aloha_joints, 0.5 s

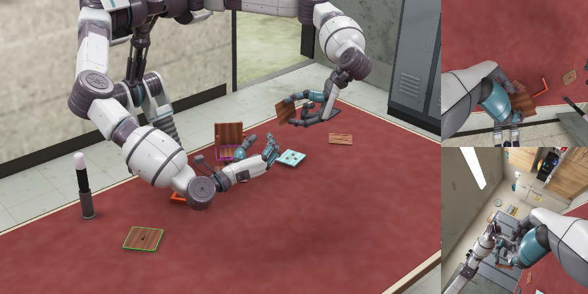R joints 101 36 -111 58 -147 -73 -32, 819 -120 313, -51 84 21, 86 50 9, 28, tips 21 34 153, 33 82 154, 9 82 154. L joints 110 36 -95 70 130 -90 72, 733 95 303, -71 -66 -23, -23 -9 97, 34, tips 22 -20 154, 22 -93 154, 8 -56 79. Torso joints 485. Base. Camera 1909 -1137 1180, -67 53 -51, 63 78 -2
[1.923, 0.628, -1.656, 1.219, 2.267, -1.575, 1.252, 0.28, 0.022, -0.020, 0.154, 0.022, -0.093, 0.154, 0.008, -0.056, 0.079, 1.766, 0.632, -1.937, 1.010, -2.568, -1.269, -0.560, 0.24, 0.021, 0.034, 0.153, 0.033, 0.082, 0.154, 0.009, 0.082, 0.154, 0.485, 0.000, 0.000, 0.000]

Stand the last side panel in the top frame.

[1.941, 0.613, -1.678, 1.209, 2.338, -1.480, 1.614, 0.16, 0.022, -0.031, 0.152, 0.023, -0.081, 0.153, 0.008, -0.056, 0.079, 1.751, 0.514, -1.971, 0.924, -2.539, -1.283, -0.567, 0.24, 0.021, 0.033, 0.153, 0.033, 0.082, 0.155, 0.009, 0.082, 0.154, 0.488, 0.000, 0.000, 0.000]
